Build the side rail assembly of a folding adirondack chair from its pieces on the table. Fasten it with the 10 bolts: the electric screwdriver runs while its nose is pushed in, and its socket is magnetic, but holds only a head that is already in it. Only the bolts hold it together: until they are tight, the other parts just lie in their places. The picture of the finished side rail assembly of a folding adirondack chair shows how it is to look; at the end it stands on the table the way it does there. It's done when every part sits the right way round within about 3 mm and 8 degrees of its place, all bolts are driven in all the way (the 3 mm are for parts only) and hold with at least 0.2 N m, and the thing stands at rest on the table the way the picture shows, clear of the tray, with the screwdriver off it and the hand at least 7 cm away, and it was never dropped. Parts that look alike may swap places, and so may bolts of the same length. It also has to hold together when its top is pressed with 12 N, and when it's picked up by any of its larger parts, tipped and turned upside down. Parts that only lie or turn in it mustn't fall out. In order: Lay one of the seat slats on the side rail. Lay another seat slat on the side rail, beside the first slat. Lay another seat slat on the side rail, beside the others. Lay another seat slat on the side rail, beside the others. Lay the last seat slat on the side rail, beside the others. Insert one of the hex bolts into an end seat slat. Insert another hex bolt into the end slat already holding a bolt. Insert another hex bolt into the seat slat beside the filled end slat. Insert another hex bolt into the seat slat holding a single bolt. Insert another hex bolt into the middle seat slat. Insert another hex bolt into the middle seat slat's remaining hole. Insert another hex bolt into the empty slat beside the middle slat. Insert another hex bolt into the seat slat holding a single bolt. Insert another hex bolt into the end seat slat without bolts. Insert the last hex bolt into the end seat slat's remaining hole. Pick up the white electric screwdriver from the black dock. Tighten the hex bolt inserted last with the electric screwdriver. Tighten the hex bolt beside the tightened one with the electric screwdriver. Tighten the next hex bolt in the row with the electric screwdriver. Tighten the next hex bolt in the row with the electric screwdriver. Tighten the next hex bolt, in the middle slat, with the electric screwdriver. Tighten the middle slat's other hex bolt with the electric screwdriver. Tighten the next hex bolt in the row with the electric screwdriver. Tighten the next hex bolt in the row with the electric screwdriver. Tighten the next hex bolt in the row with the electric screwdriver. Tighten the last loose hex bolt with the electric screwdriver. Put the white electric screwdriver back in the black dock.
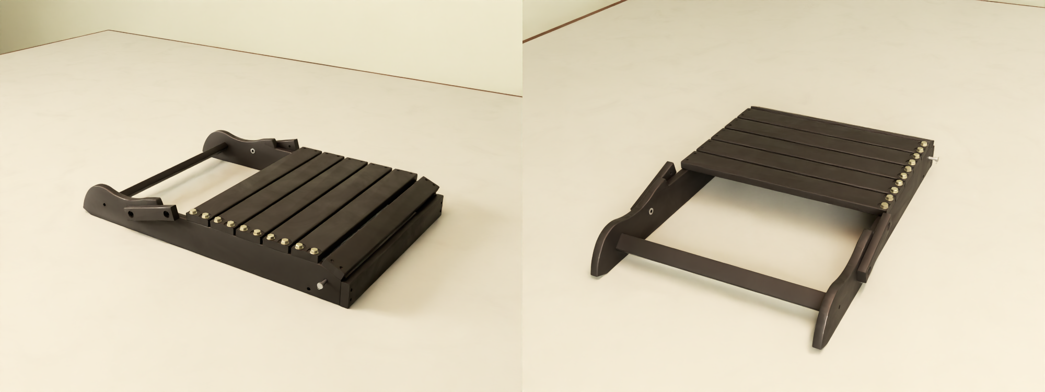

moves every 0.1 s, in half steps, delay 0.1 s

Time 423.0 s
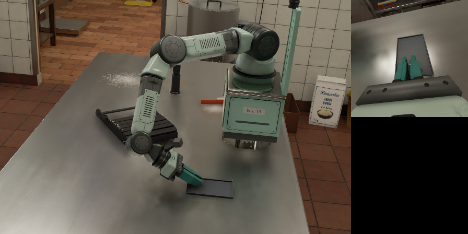C525 R535719588586551495494500400011e503630643

R500502500500500500497
R500502500500500500497
hold
hold
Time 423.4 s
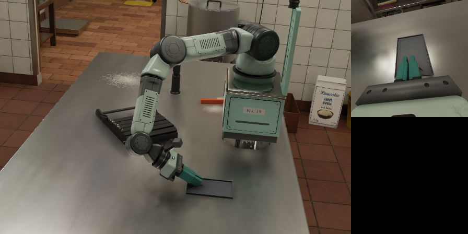C525 R535719588586551495494500400006e503630643

hold
R502500499
R502498499
R502494499
R500490500
R500492500
hold
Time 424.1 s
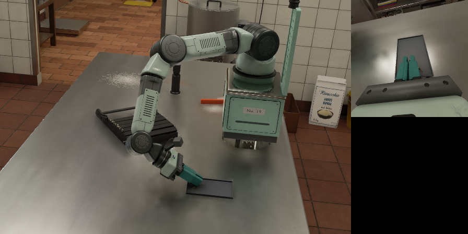C525 R535718588586551495494500400006e503629644

hold
hold
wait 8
R498494501501500502500
R496484500504500502500
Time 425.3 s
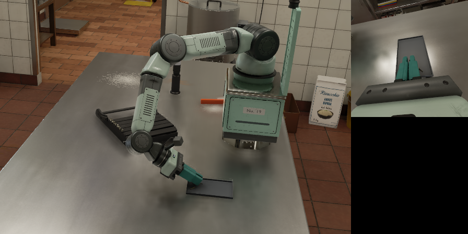C525 R535718588586551495494500400006e503629644

R484466504508504507500
R472450511515506510500
R449440524525512516500
R432442534535516521500
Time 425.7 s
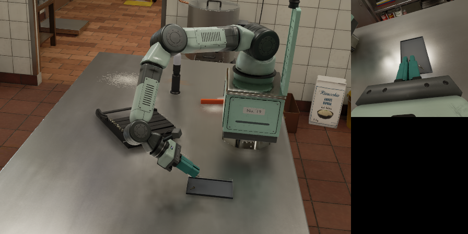C525 R531710590583556497491508401006e503621644

R421450540542522525500
R417456545545526530500
R417466552546528532500
R416472555544530533500
